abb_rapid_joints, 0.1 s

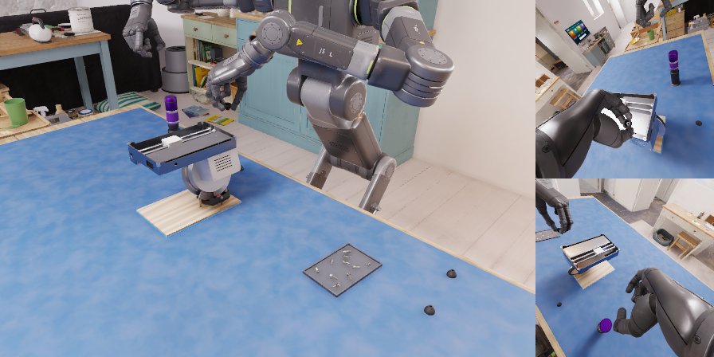R joints 69 71 -55 112 96 -72 21, 416 -260 329, -22 25 -94, 90 41 -10, 19, tips 17 23 107, 17 70 108, 6 44 74, -10 40 66, -21 39 60. L joints 67 45 -62 111 81 -63 11, 439 75 277, -9 -17 -98, -62 78 -8, 11, tips 15 -32 124, 24 -59 125, 7 -57 125, -10 -43 57, -22 -41 52. Torso joints 345. Base. Camera 1058 834 621, -62 -62 -49, -71 70 0
T_ROB_R: MoveAbsJ [69.2,71.4,-54.5,112.3,96.5,-72.0,21.0], vmax, fine, tool0;
T_ROB_R: g_MoveTo 18.6;
T_ROB_R: Set_thumb [17.2,23.4,106.6];
T_ROB_R: Set_index [16.8,70.4,107.8];
T_ROB_R: Set_middle [6.1,43.5,74.0];
T_ROB_R: Set_ring [-9.9,40.3,65.7];
T_ROB_R: Set_little [-21.4,39.1,59.7];
T_ROB_L: MoveAbsJ [67.4,45.4,-61.9,111.1,81.3,-62.8,11.0], vmax, fine, tool0;
T_ROB_L: g_MoveTo 11.4;
T_ROB_L: Set_thumb [15.1,-31.6,124.1];
T_ROB_L: Set_index [24.3,-58.8,125.0];
T_ROB_L: Set_middle [6.7,-57.4,125.1];
T_ROB_L: Set_ring [-10.4,-42.7,56.5];
T_ROB_L: Set_little [-21.7,-41.4,51.8];
Set_torso [345.2];
Set_base [0.0,0.0,0.0];

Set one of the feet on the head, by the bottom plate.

T_ROB_R: MoveAbsJ [67.9,77.3,-53.6,118.2,92.3,-69.0,9.8], vmax, fine, tool0;
T_ROB_R: g_MoveTo 19.1;
T_ROB_R: Set_thumb [17.1,23.2,106.6];
T_ROB_R: Set_index [16.5,70.5,107.7];
T_ROB_R: Set_middle [6.2,43.6,73.8];
T_ROB_R: Set_ring [-9.9,40.5,65.7];
T_ROB_R: Set_little [-21.3,39.4,59.0];
T_ROB_L: MoveAbsJ [68.4,44.8,-64.3,113.1,78.4,-65.6,7.7], vmax, fine, tool0;
T_ROB_L: g_MoveTo 0.0;
T_ROB_L: Set_thumb [14.6,-40.5,121.4];
T_ROB_L: Set_index [23.7,-56.4,124.3];
T_ROB_L: Set_middle [5.9,-51.8,122.7];
T_ROB_L: Set_ring [-10.6,-42.4,56.7];
T_ROB_L: Set_little [-21.3,-41.3,51.7];
Set_base [0.0,-0.2,0.0];
